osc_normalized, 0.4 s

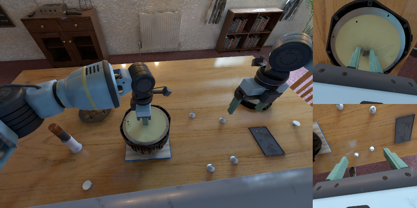R 405 -353 259, -1 -1 -100, -1 -100 1, 93. L 465 -4 171, -1 -1 -100, -100 7 1, 24. Base. Camera 152 -9 621, 65 -8 -75, -12 -99 0

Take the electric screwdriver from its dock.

[0.016, -0.247, -0.226, 0.000, 0.001, -0.098, 0.55, -0.001, 0.032, 0.156, 0.000, -0.002, 0.055, 0.57, 0.000, 0.000, 0.000]
